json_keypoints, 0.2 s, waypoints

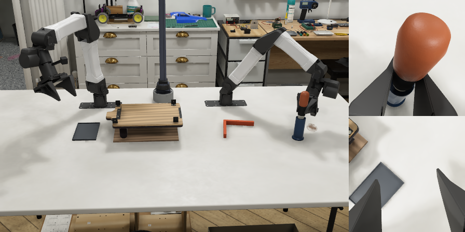R 415 -374 206, 40 36 -84, 78 -62 11, 75. L 419 538 129, 73 -50 -47, -56 -83 2, 29. Camera 1876 -40 835, -90 5 -44, 5 100 0
{"right": {"points": [366.3, -417.6, 306.6, 377.7, -344.8, 200.6, 451.7, -403.5, 210.8]}, "left": {"points": [332.1, 598.6, 185.3, 405.5, 517.7, 129.9, 433.1, 558.2, 129.0]}}

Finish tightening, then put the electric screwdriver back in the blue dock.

{"right": {"points": [366.7, -417.4, 306.3, 377.9, -344.6, 200.4, 452.0, -403.2, 210.5]}, "left": {"points": [332.0, 598.5, 184.0, 408.2, 521.9, 128.4, 430.4, 553.9, 128.2]}}
